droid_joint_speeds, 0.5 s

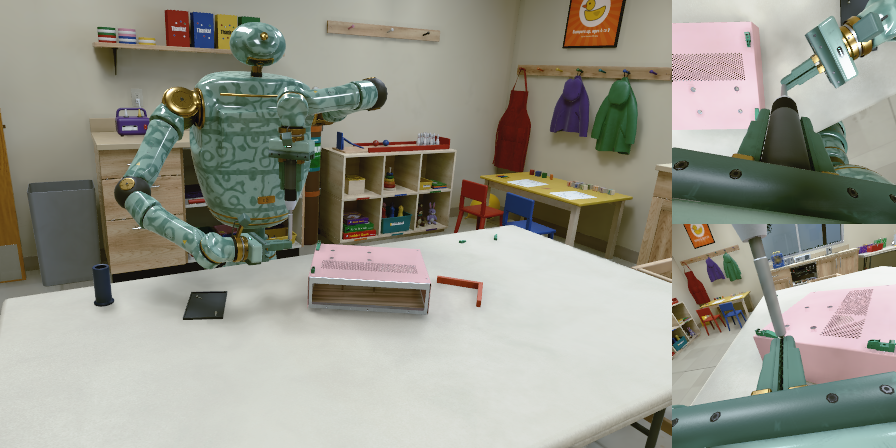R joints 42 37 -64 78 -47 64 -127, 444 -53 138, -3 100 -6, 100 3 0, 2. L joints 110 5 -98 88 134 -100 67, 441 -41 300, 1 -1 -100, -71 -70 0, 33. Torso joints 346. Base. Camera 1627 -563 600, -83 47 -30, 48 88 4

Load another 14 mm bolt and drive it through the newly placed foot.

[0.00, 0.00, 0.00, 0.00, 0.00, 0.00, 0.00, 0.97, -0.02, 0.00, -0.01, 0.01, -0.03, 0.02, 0.00, 1.00, 0.000, 0.000, 0.000, 0.000]
